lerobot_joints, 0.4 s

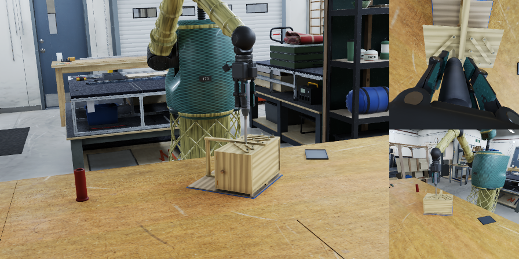R joints 135 -11 25 80 -12 -56 -11, 804 116 326, 0 0 -100, -69 72 0, 32. Torso joints 673. Base. Camera 2517 -99 626, -97 1 -22, 3 100 -5
{"j1.pos": 135.4, "j2.pos": -11.4, "j3.pos": 25.3, "j4.pos": 80.0, "j5.pos": -12.1, "j6.pos": -55.5, "j7.pos": -11.1, "grip.pos": 29, "t1.pos": 673.4, "forward.pos": 0.0, "left.pos": 0.0, "turn_left.pos": 0.0}

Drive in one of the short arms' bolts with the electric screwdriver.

{"j1.pos": 135.2, "j2.pos": -11.4, "j3.pos": 25.4, "j4.pos": 79.7, "j5.pos": -12.0, "j6.pos": -55.8, "j7.pos": -11.1, "grip.pos": 20, "t1.pos": 673.2, "forward.pos": 0.0, "left.pos": 0.0, "turn_left.pos": 0.0}
